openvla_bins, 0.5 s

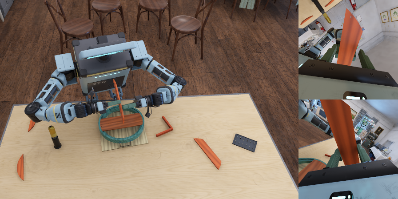R -181 14 1557, 94 -22 26, 26 -1 -96, 52. L -146 43 1565, -94 23 -26, 26 -1 -96, 68. Base. Camera 1495, 3 -70 -71

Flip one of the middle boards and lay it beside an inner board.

128 128 128 128 128 128 95 123 130 126 128 128 128 157 128 128 128
